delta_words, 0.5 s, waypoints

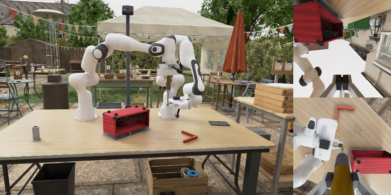R 155 152 1396, 3 100 -2, -72 0 -70, 34. L 167 328 1401, -88 6 -47, 47 0 -88, 3. Camera 1281, 0 19 98, 100 -2 0

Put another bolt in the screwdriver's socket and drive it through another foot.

R down 4 near 1 tipaway 0 close 10 L up 2 tipaway 0 open 3
